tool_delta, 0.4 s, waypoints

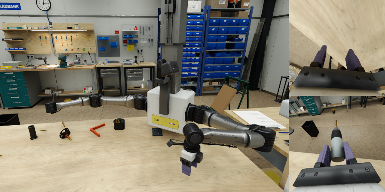R -752 521 1301, -34 32 89, 93 1 36, 37. L 201 548 618, 0 100 0, 66 0 75, 56. Base. Camera 689, 0 32 95, 100 1 0

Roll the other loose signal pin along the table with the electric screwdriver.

R500499497500501500463 L499499499500500500500 B496498473
